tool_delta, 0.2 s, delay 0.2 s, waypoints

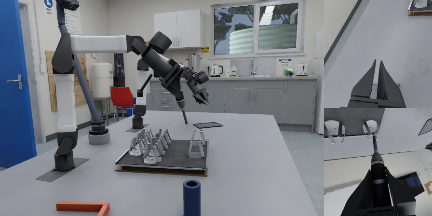R 54 108 937, 73 66 21, -16 -13 98, 33. L 233 188 1262, 42 67 -62, -85 52 -2, 10. Camera 344, 0 16 99, 100 3 0

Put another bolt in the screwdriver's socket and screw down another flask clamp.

R533462440511519499490 L446475505486474475500
